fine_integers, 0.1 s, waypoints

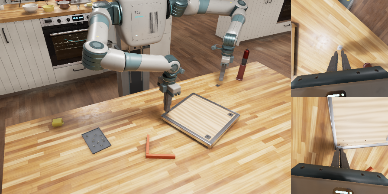R 535 -71 86, 0 -2 -100, 99 12 0, 3. L 384 420 65, 0 -1 -100, -71 70 0, 15. Camera 1321 -554 820, -74 34 -58, 42 91 0
53483,-7097,8584,20791,23420,-237,349,38402,42034,6465,12073,-28999,86,1458

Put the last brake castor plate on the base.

53907,-6173,6384,20951,23298,-224,17,37907,42223,4762,12036,-29017,33,1458
